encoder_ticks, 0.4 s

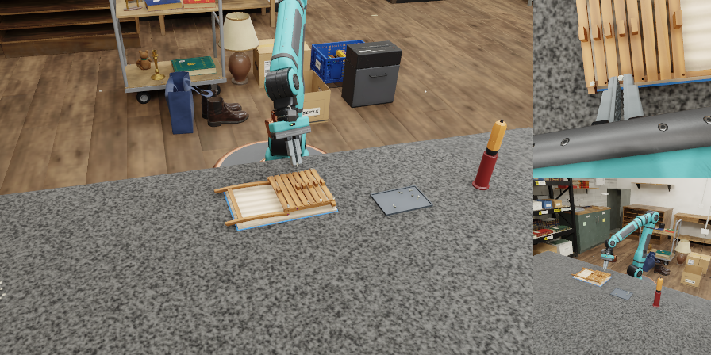R joints 39 -22 136 22 41 138, 433 -230 71, 49 -8 -87, -18 -98 -1, 6. Base. Camera 1378 -929 855, -69 43 -58, 53 85 0
2490,1795,3599,2297,2516,3621,6,0,0,2048

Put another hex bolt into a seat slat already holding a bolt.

2547,1774,3652,2385,2431,3545,0,0,0,2048
